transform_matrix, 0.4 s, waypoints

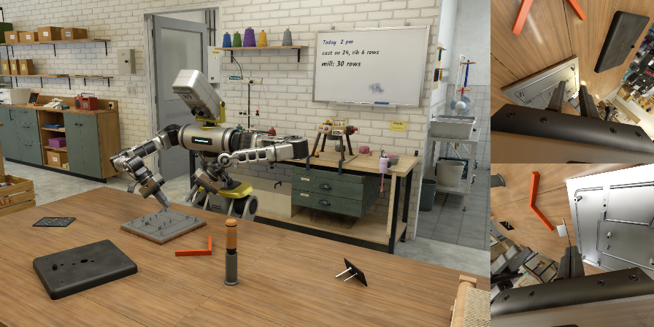R 418 43 123, -17 62 -76, -2 -78 -63, 1. L 417 172 163, 42 -48 -77, 70 -37 61, 27. Base. Camera 1572 1087 666, -84 -49 -24, -50 86 0
right matrix: 0.986 -0.019 -0.168 0.418 0.091 -0.778 0.622 0.043 -0.143 -0.629 -0.765 0.123; gripper: 0.001
left matrix: 0.578 0.700 0.418 0.417 0.795 -0.369 -0.481 0.172 -0.182 0.611 -0.770 0.163; gripper: 0.027
base: 0.000 0.000 0.000

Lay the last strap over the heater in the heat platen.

right matrix: 0.940 0.226 -0.256 0.408 0.341 -0.681 0.648 0.081 -0.028 -0.697 -0.717 0.132; gripper: 0.000
left matrix: 0.792 0.491 0.362 0.421 0.604 -0.546 -0.580 0.161 -0.087 0.678 -0.730 0.166
